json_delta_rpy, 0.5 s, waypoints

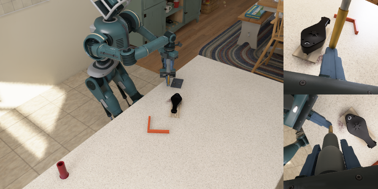R 489 -62 248, 0 -1 -100, 96 -30 0, 38. L 483 -50 96, 40 -86 -32, -91 -42 -1, 0. Base. Camera 1042 -1500 1199, -37 70 -61, 90 44 -4

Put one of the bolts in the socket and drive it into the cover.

{"right": {"position": {"x": 0.6, "y": 0.5, "z": 1.1}, "rotation": {"roll": 0.3, "pitch": -0.2, "yaw": 20.4}, "grip": 0.25}, "left": {"position": {"x": -0.5, "y": 0.4, "z": -1.1}, "rotation": {"roll": 0.0, "pitch": 0.0, "yaw": 0.1}}, "base": {"forward": -0.1, "left": 0.0, "turn_left": 0.0}}
